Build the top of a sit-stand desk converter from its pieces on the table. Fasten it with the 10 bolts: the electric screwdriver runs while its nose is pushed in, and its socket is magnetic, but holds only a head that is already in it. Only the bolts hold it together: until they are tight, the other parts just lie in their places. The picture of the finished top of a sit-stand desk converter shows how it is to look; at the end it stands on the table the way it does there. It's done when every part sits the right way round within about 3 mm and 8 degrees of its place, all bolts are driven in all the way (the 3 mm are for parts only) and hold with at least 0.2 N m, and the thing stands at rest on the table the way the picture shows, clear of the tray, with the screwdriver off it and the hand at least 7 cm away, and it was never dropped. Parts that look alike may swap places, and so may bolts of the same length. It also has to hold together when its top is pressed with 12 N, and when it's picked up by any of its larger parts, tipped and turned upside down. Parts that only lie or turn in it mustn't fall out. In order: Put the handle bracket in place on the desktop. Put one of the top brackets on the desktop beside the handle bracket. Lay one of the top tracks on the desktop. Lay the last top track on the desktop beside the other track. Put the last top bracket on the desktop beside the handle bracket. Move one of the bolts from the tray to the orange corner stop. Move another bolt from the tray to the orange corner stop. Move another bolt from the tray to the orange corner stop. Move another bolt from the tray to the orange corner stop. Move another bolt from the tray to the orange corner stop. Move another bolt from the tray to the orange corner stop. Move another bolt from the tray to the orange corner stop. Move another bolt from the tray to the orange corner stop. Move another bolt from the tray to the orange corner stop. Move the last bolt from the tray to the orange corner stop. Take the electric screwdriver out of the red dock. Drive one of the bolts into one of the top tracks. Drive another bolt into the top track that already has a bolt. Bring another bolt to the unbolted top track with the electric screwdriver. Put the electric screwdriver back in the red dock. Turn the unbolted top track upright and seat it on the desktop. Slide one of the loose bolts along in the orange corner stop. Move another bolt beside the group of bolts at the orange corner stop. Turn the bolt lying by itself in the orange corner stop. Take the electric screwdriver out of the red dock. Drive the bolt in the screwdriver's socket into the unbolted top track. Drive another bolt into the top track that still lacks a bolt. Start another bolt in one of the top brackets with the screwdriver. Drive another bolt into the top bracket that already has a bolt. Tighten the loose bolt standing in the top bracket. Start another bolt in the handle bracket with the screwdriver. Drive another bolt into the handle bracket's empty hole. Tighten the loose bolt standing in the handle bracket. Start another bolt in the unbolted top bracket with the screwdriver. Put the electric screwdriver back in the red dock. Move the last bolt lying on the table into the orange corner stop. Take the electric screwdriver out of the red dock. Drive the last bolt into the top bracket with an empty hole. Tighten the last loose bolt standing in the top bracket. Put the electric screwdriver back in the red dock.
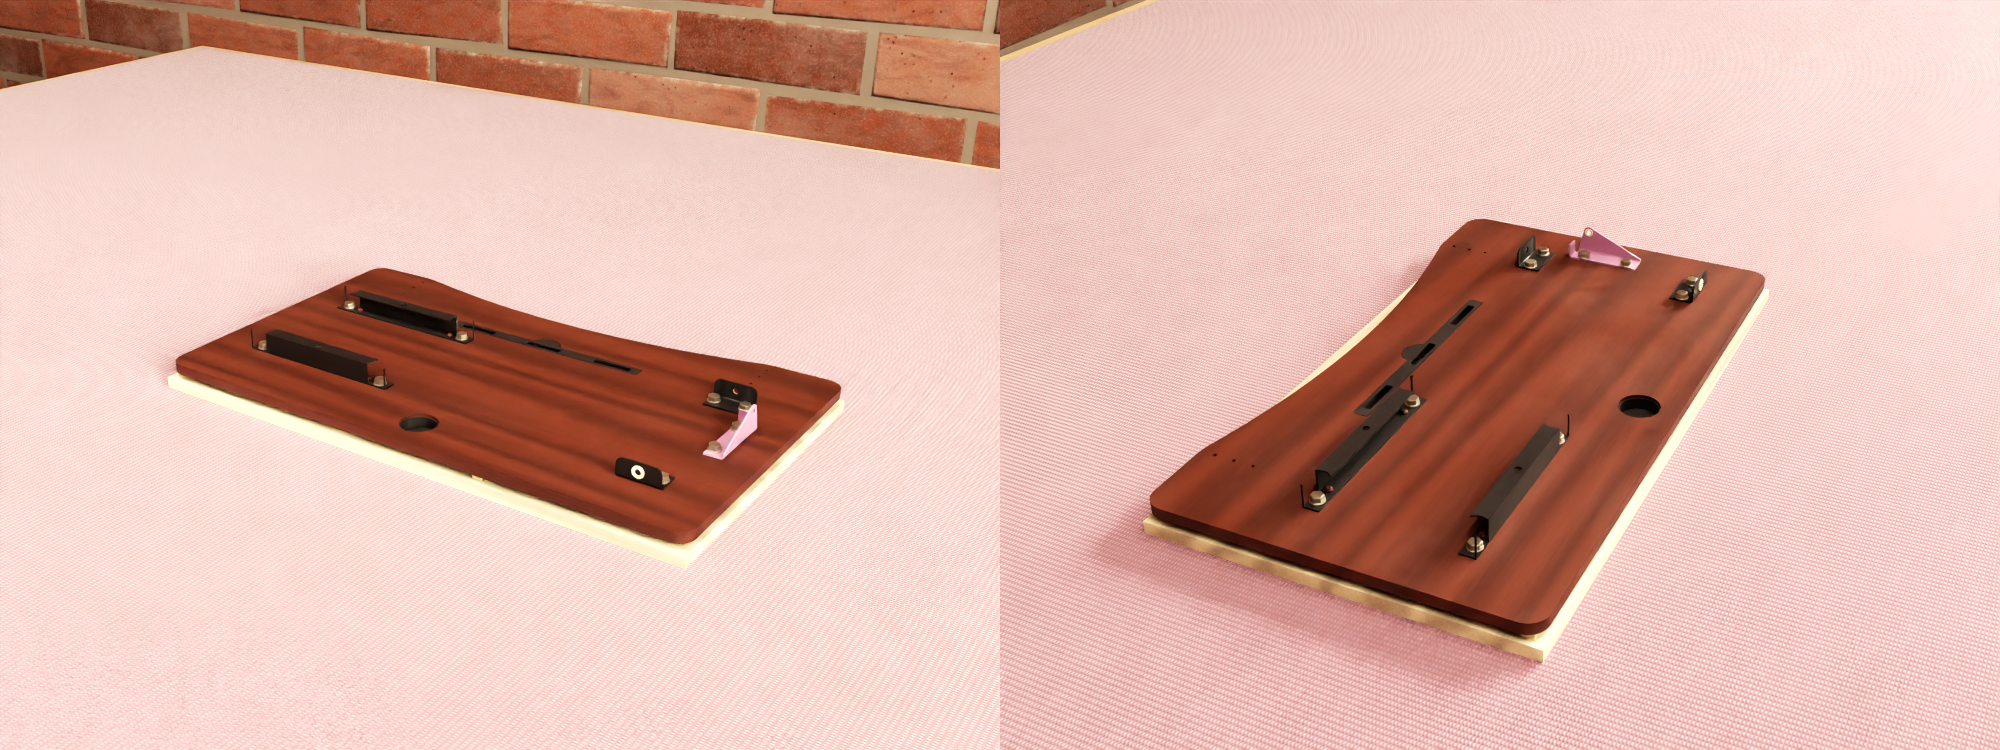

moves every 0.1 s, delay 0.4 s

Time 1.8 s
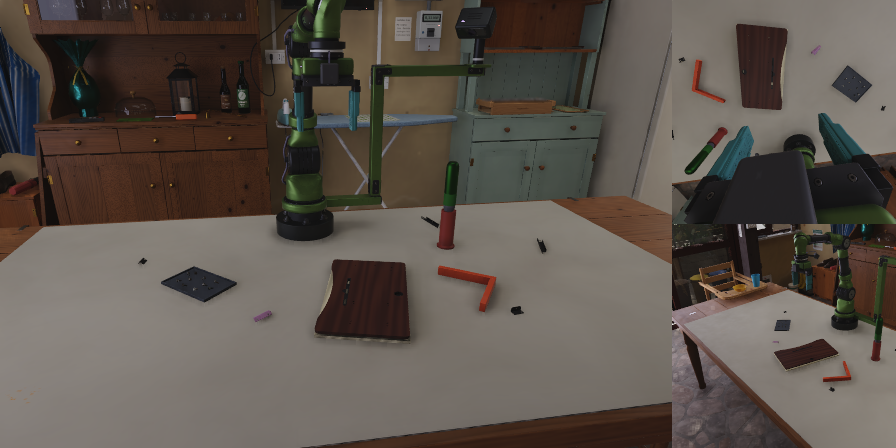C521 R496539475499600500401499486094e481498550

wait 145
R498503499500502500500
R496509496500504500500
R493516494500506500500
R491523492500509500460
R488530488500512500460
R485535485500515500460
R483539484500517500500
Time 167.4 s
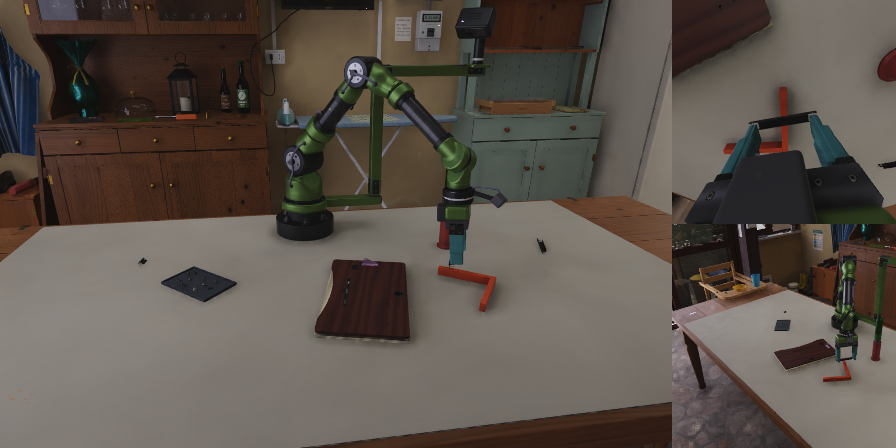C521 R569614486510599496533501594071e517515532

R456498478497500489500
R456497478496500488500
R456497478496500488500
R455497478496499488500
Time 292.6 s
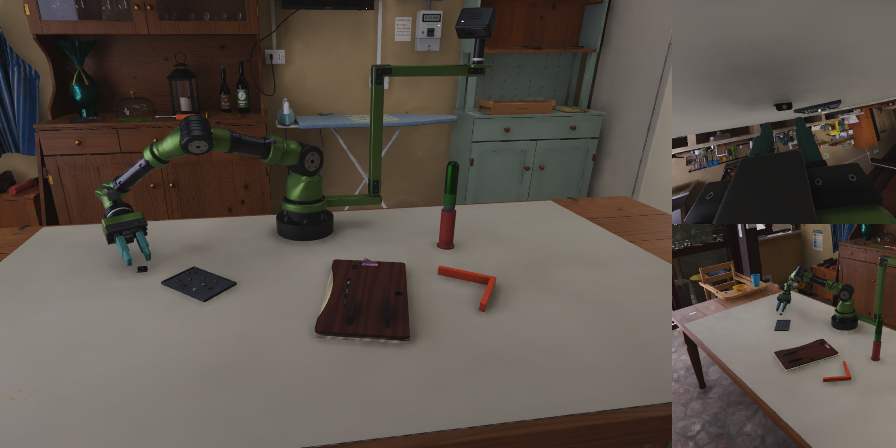C521 R382620497554552434578500563034e417550522

R500501500503483506500
R500501500503483506500
R500500500503483506500
R500500500502483506500
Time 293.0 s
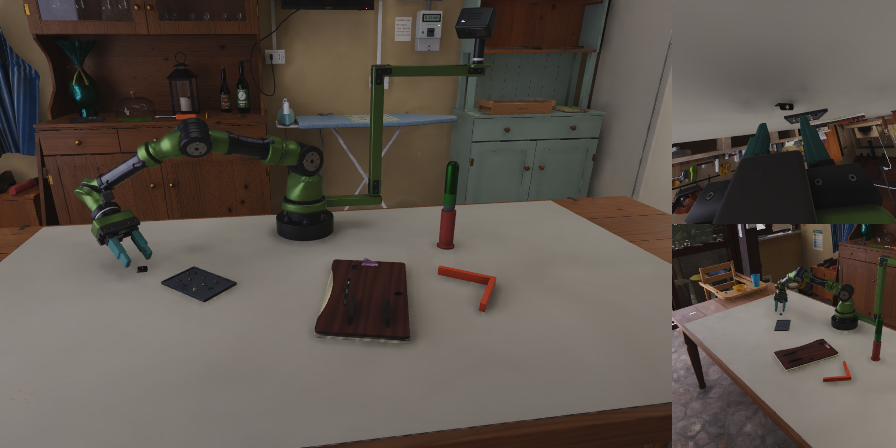C521 R382620497564561453559500581044e415552524

R501501500502483506500
R501501500502483507500
R500500500501483507500
R500500501500483507500
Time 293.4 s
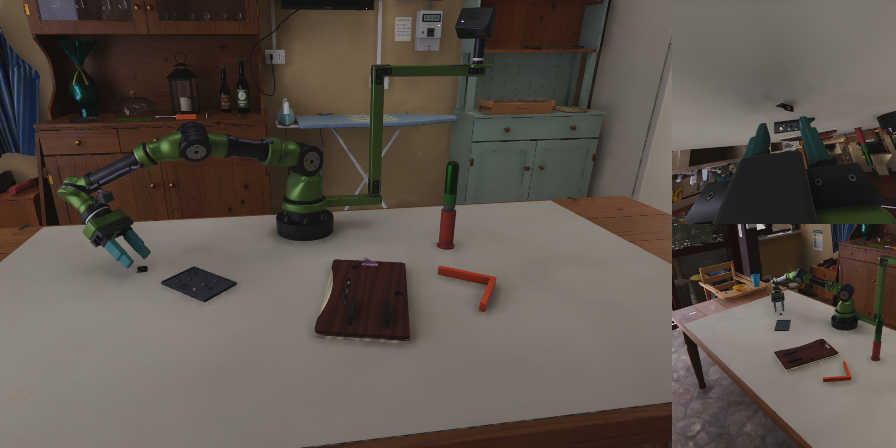C521 R382620497568568474536500593044e415554523

R500500501500483507500
R500500500500483506500
R499500500499483506500e510497489
R499501500499483507500
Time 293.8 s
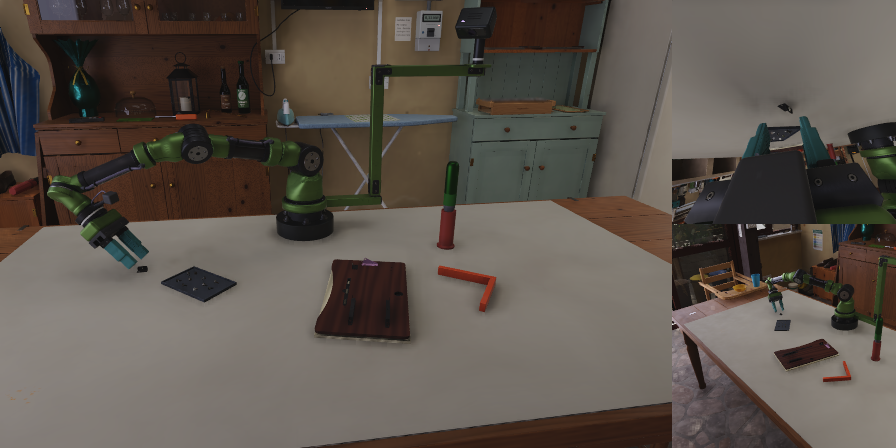C521 R382620497565576494511499599044e416555521

R500501500499483507500
R501500501498483506500
R501500500497483506500
R500501500497483506500
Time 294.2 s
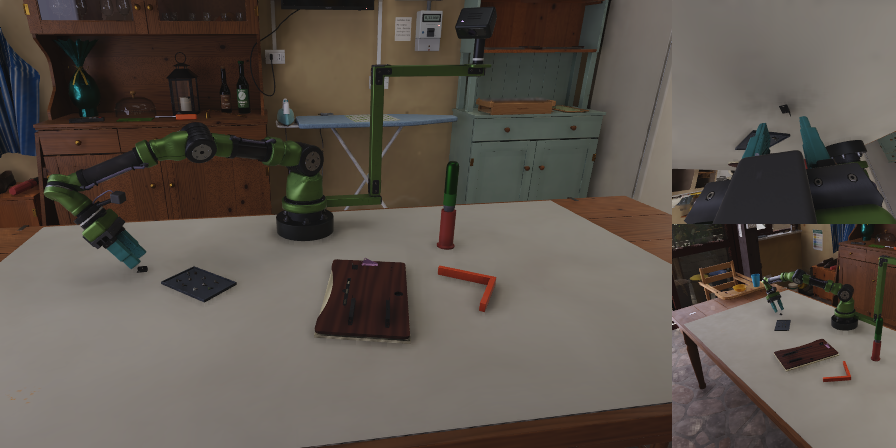C521 R381621497557582509484500599044e419554517

R500501500497483506500
R500500500497483506500
R500500500496483506500
R499500500496483505500
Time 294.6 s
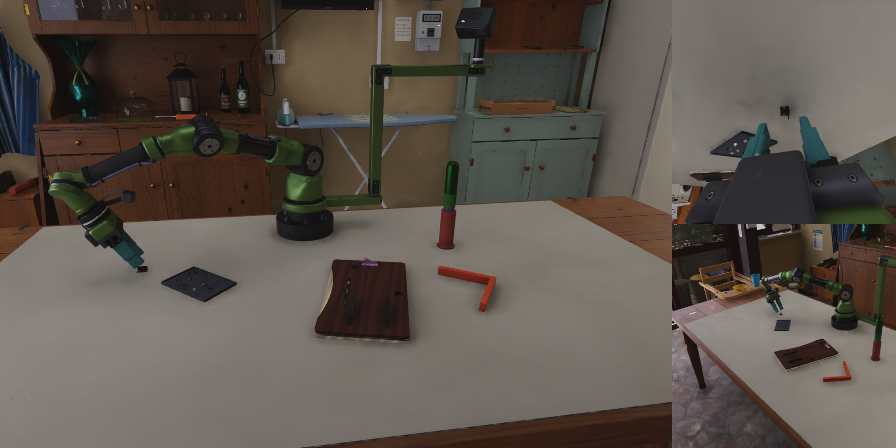C521 R382621497545587520459500591044e425548513

R499500500496484505500
R500500500495484504500
R501500500495483504500
R500500500495483504500
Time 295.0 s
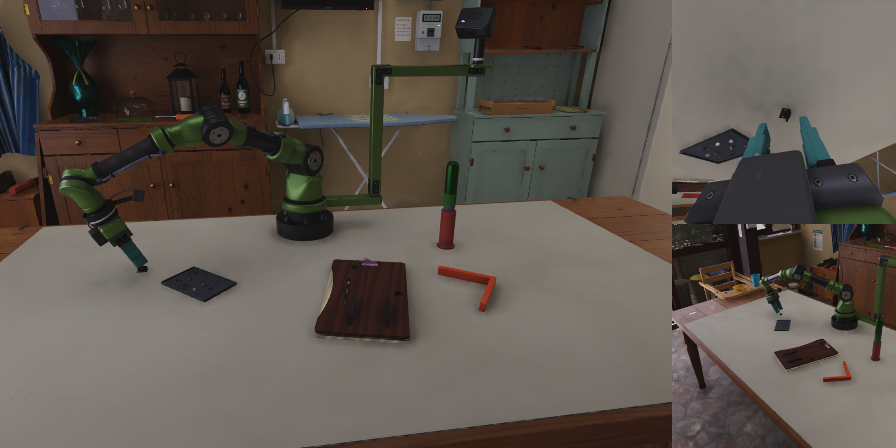C521 R381621497530592525437499577044e432542511

R500500500494483504500
R500500500494483503500
R500500500494483503500
R500501501494483502500
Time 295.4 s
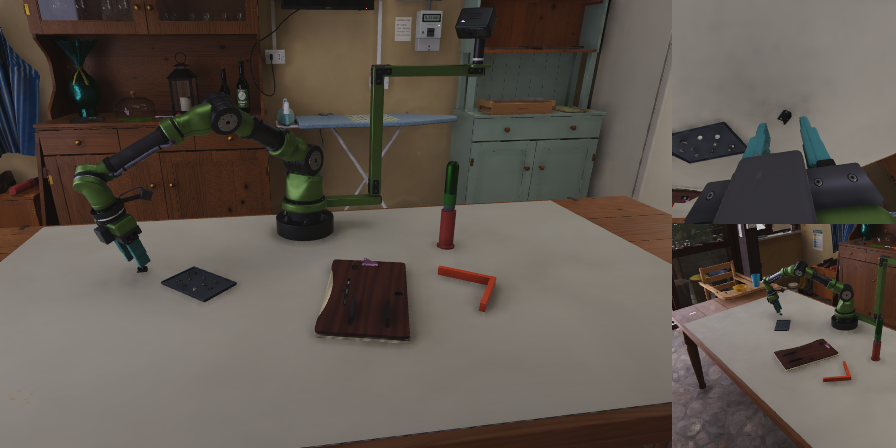C521 R381621497518595525419499559044e437535511

R501501501494483502500
R500500501493483501500
R500500501493483501500
R500500500494484501500
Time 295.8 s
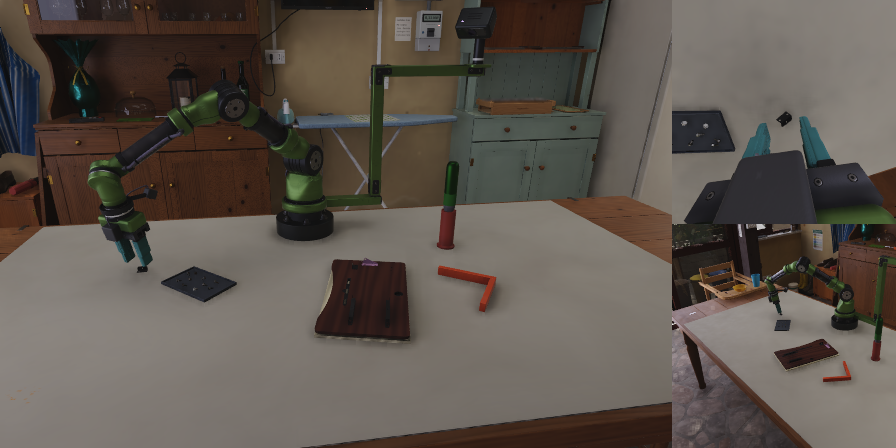C521 R381621497506598519407499536044e440528514

R500500500494485500500
R499500501494486500500
R500500500495489500500
R500500500497492499500
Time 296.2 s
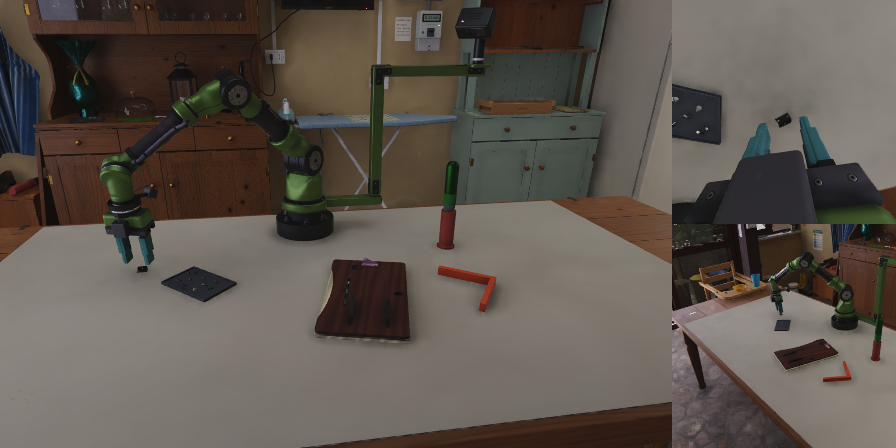C521 R381621498500599510401499510044e441523519

R500501501498495499500
hold
hold
hold
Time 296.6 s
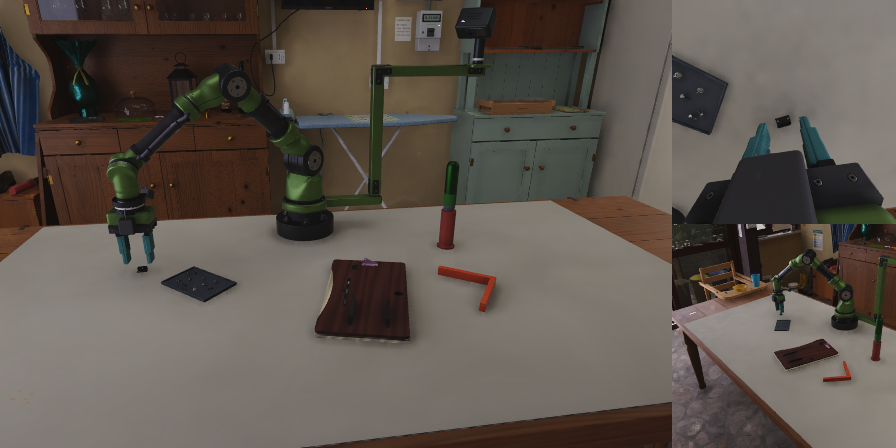C521 R381621497499600502401499489044e440520523

hold
hold
hold
hold
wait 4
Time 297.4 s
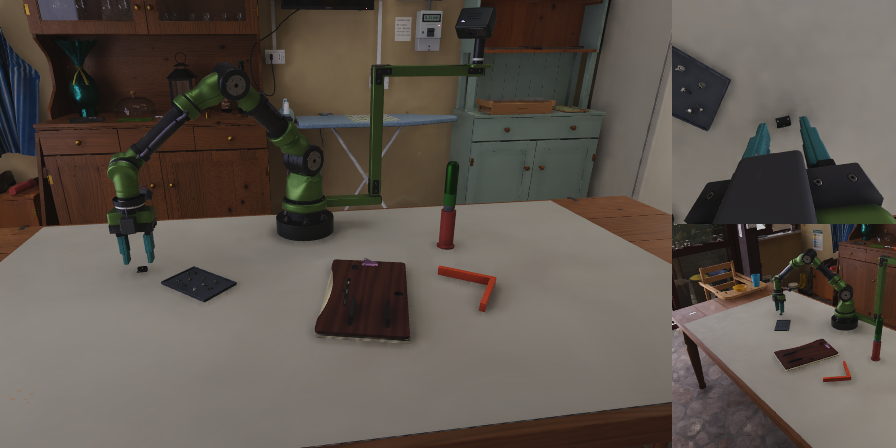C521 R381622498499600500401499485044e439519524

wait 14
R500500500500500500488
R500502501500499500500
R500506503500497500500
R500509504500497500500
R501508503500497500500
R501507502
R500506501
R500506501
R500506500
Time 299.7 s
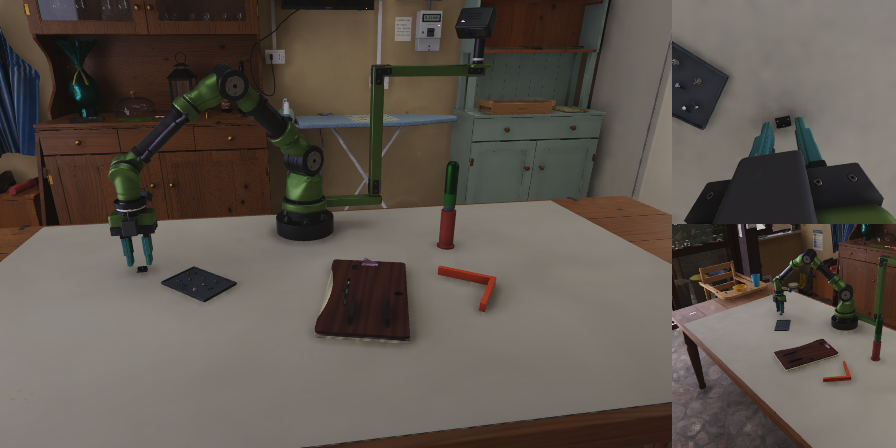C521 R381624499499600500402499482032e438520525

R500504500
R500502500500500500488
hold
R500500500
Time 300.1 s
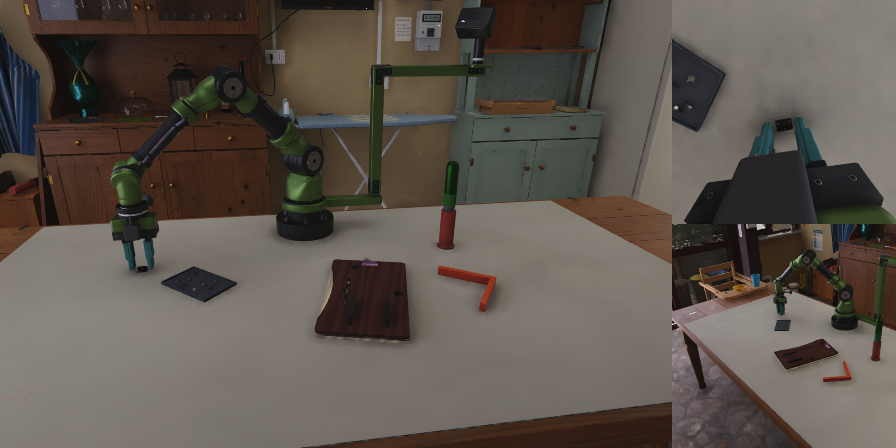C521 R382627499499600500402499480032e437521524

hold
hold
hold
hold
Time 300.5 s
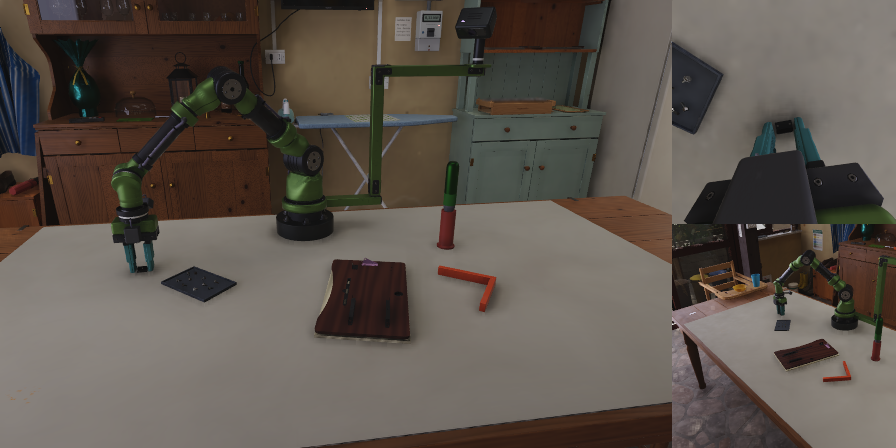C521 R382628499499600500402499480023e437522524

hold
hold
Re496499506
hold
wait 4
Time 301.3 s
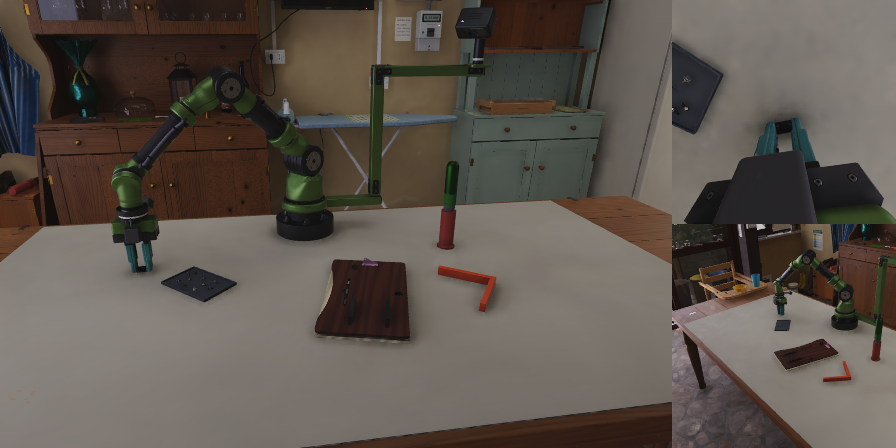C521 R382628499499600500402499480022e436521525

R500498500
R500493500
R502489498500501500500
R508488492500503500500
R515490485500506500500
R523492477500509500500
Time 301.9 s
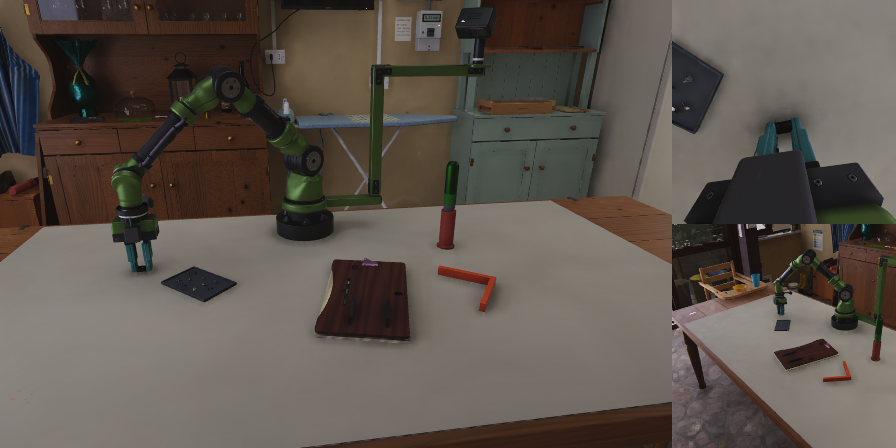C521 R382627499499600500402499480022e436521526

R530493472500512500500
R536494469501514500500
R539495469501515500500
R542496471500515500500
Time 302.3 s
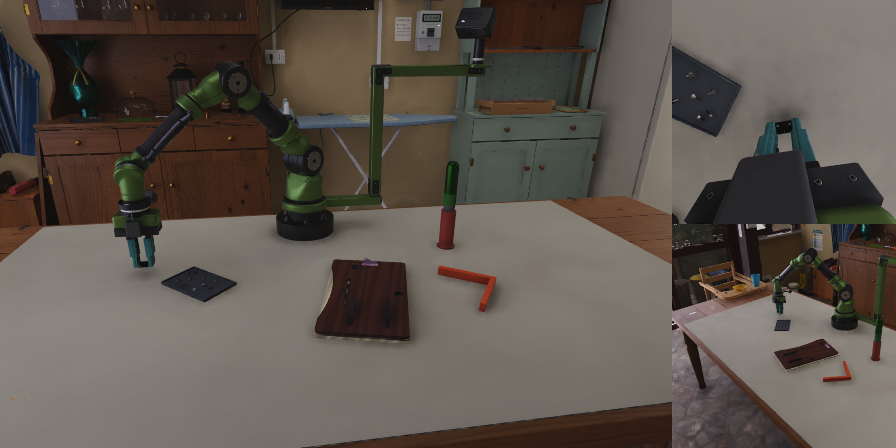C521 R386622494499600500401499487022e440519525

R544497473499515500500
R545496475500516500500
R547496476500516499500
R549497479500516499500
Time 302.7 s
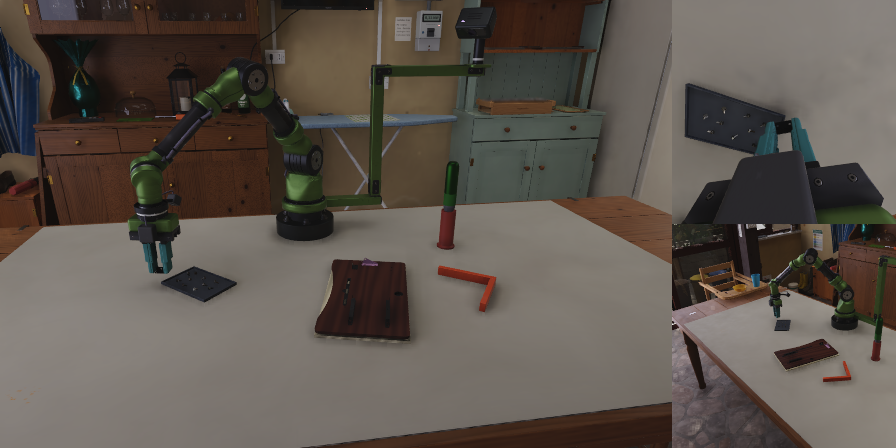C521 R402620481499600501400499508022e450517520

R550498482500516500500
R550498485500516500500
R551498488500516500500
R552499491500516500500
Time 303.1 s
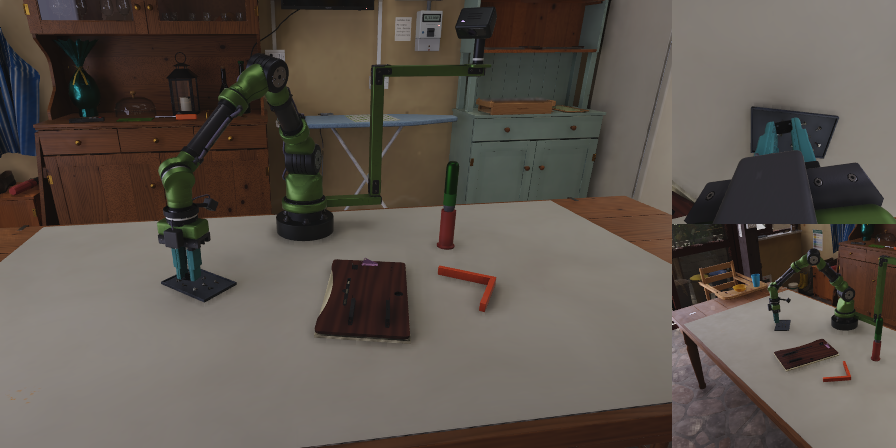C521 R422618469499600500405499532022e462515517

R552500494500516499500
R553500495500516499500
R553500497500517500500
R553500501500517500500
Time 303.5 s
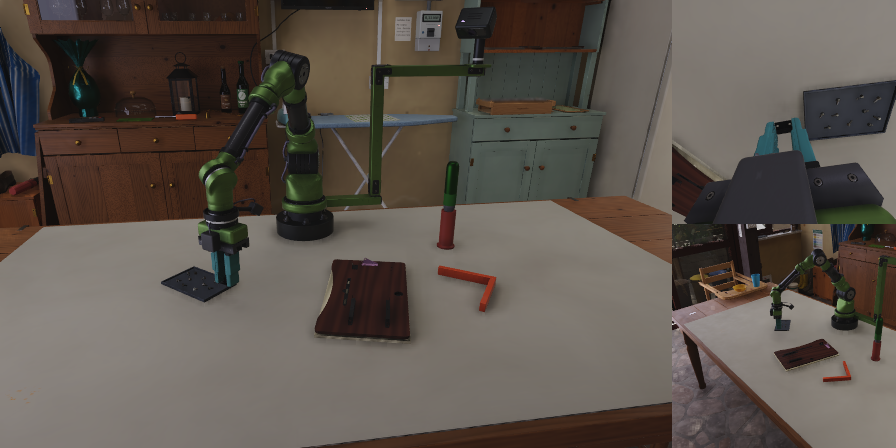C521 R445617463499600500416499554022e475513516

R552499504500517499500
R551499508500517499500
R551500512500517500500e528499515
R550501514500517500500
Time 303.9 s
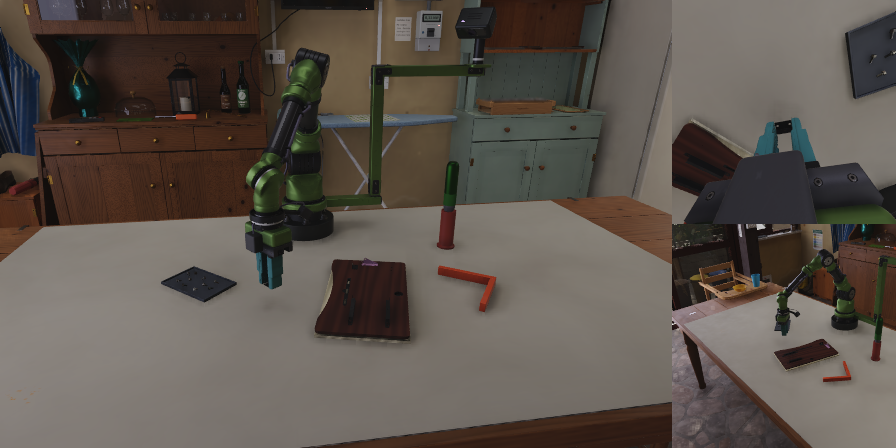C521 R468618461499600500432499573022e487512518

R549502517500517500500
R547502519500517500500
R547501522500518499500
R545501525500518499500
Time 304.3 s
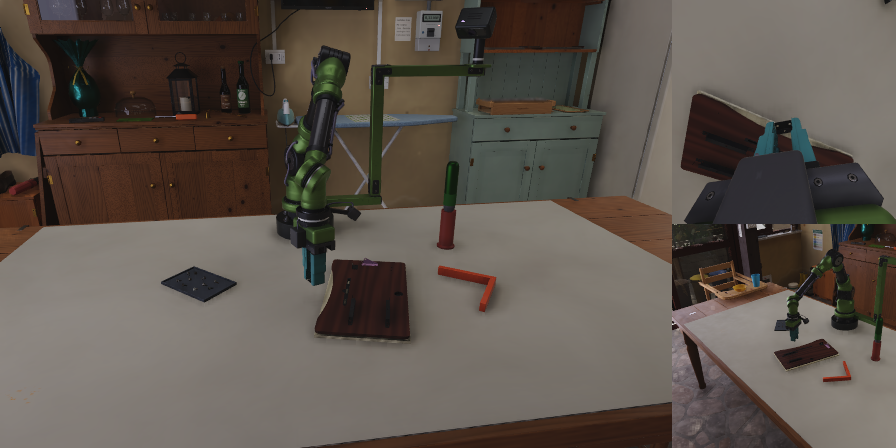C521 R491617464499600500453500588022e498511523

R543501528500518500500
R541502530500518500500
R536503529501516500500e506497516
R530504526501514500500e498496509
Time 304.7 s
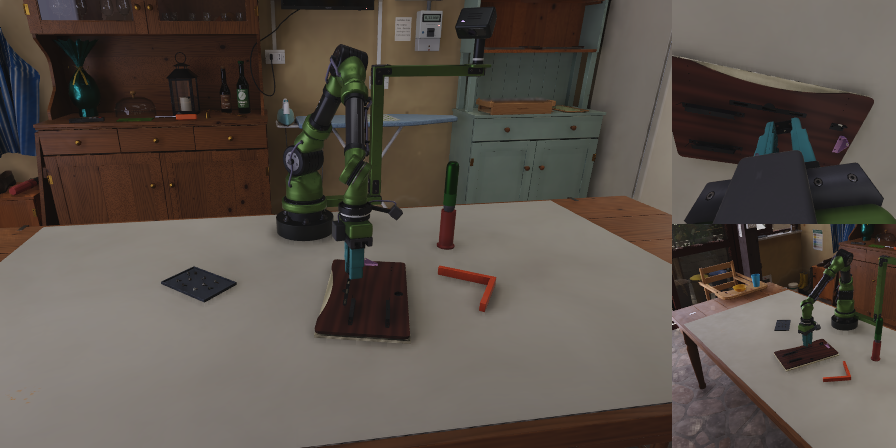C521 R512618473500600499478501597022e508510531

R522504520500511500500
R515504514500507499500e500499503
R508504509500504499500
R503502504500502500500
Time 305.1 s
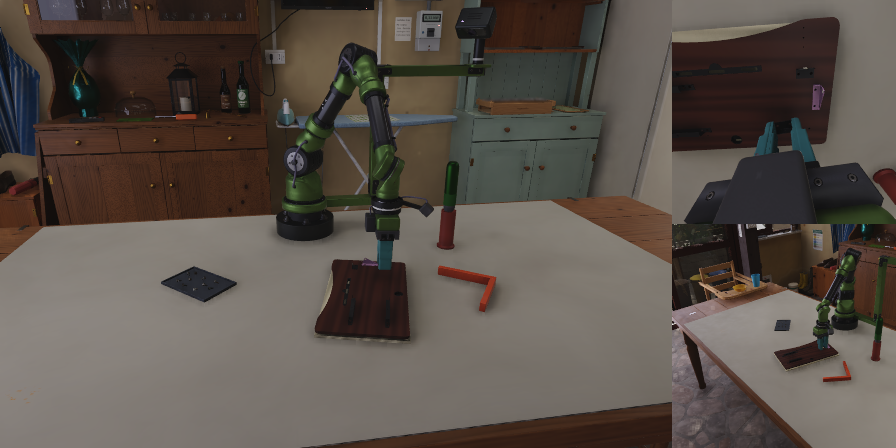C521 R529619485499600500503500600022e514509540

hold
hold
hold
hold
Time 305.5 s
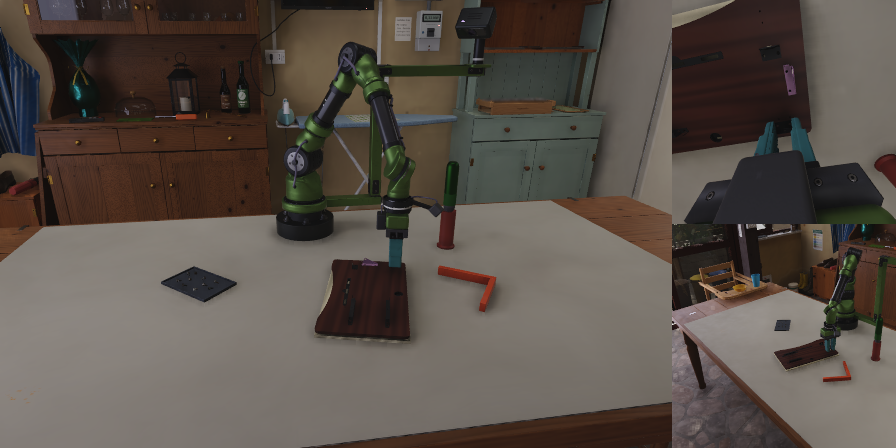C521 R535621491500600499513501599022e514509542

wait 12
R499502500
R497505501
R497506501
R498506501
R500505500
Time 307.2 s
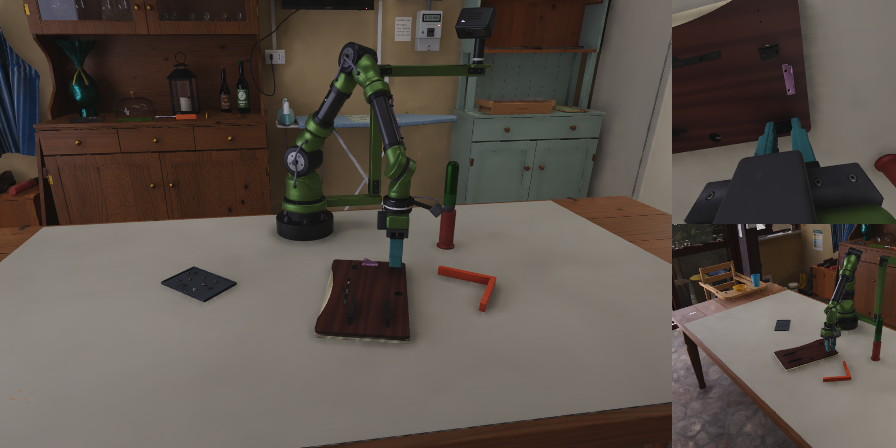C521 R535621491500600499513501599022e514509542

R500504500
R500503500
hold
hold
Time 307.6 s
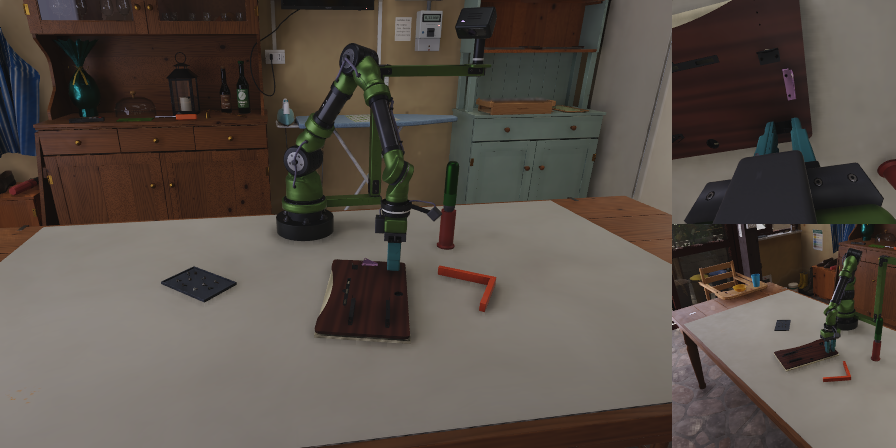C521 R534623491500600499513501599022e515510541

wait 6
R500500500500500500507
hold
hold
hold
hold
R500496500
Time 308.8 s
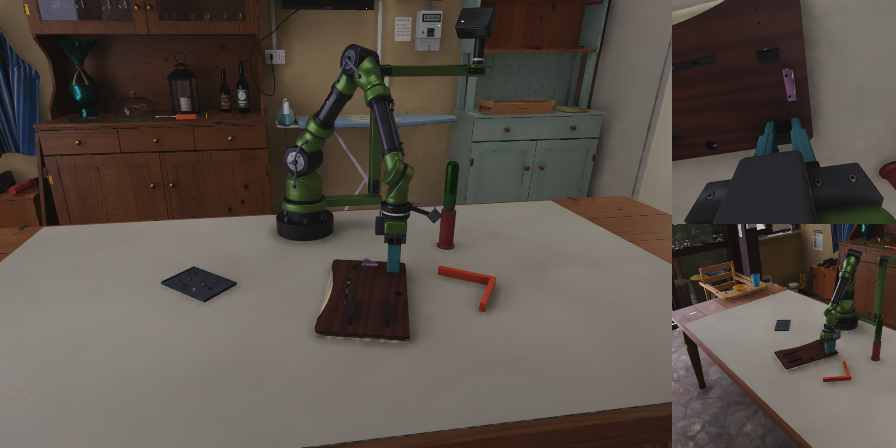C521 R534624491500600499513501599022e515510541

R500491500500500500521
R500487500
R501485500
R500486500
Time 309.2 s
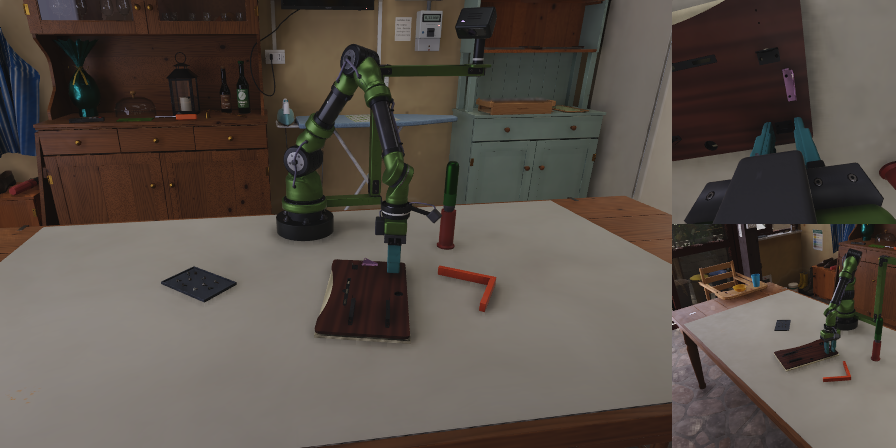C521 R534624491500600499513501599029e515510541

R500488500
R500493500
hold
hold
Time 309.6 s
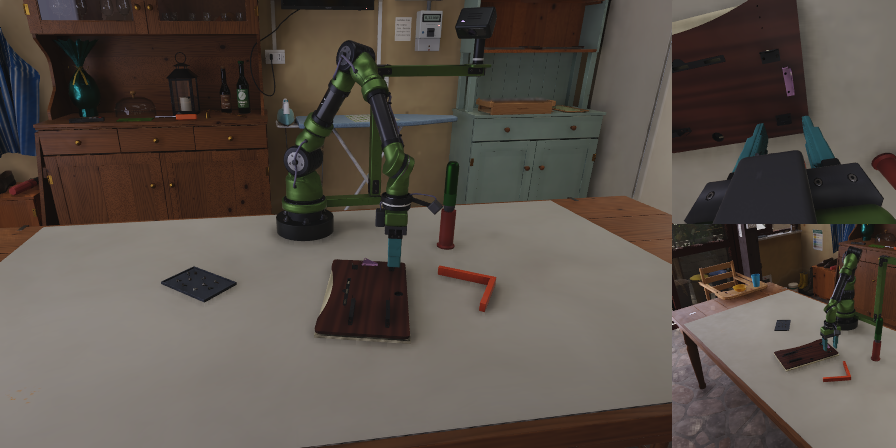C521 R535618491500600499513501599050e513508543

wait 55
R499498499e495498497
R497492497500499500500
R493488491500496500500e487495496
R486486483500493500500
